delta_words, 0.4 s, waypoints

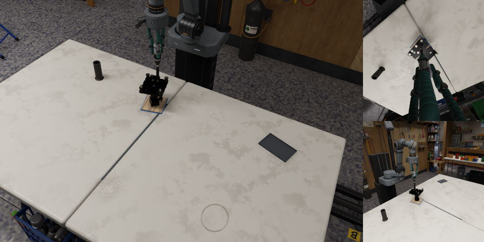R -78 797 1231, 1 100 0, 95 0 -31, 32. Base. Camera 1098, 3 71 71, 100 -4 0

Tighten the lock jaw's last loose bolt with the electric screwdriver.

R down 6 away 1 tipaway 0 close 32 B500500500
